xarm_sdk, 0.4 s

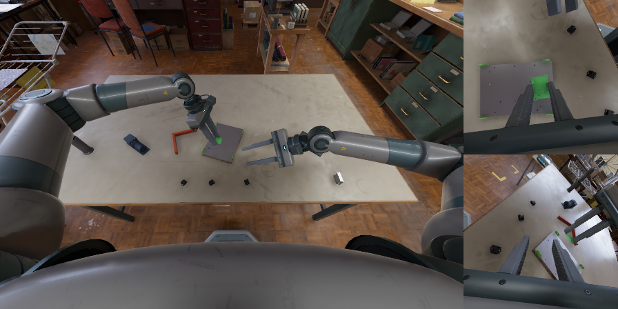R 459 -67 133, 10 84 -53, 83 23 52, 49. L 563 68 113, -12 -34 -93, -97 25 3, 32. Base. Head -1 56. Camera 126 -1 653, 55 0 -84, -1 -100 0
right.set_servo_cartesian([458.6, -67.0, 133.3, 135.8, -42.2, 138.4])
right.set_gripper_position(323)
left.set_servo_cartesian([563.4, 67.8, 113.3, 178.3, -20.9, -104.1])
left.set_gripper_position(209)
base.move(0.0, 0.0, 0.0)
head.move(-0.5, 56.5)

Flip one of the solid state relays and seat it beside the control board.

right.set_servo_cartesian([427.0, -70.3, 101.2, 161.8, -41.0, 120.4])
right.set_gripper_position(286)
left.set_servo_cartesian([562.6, 91.9, 66.5, 180.0, -2.7, -108.4])
left.set_gripper_position(196)
base.move(0.1, 0.1, 0.0)
head.move(-0.7, 56.5)
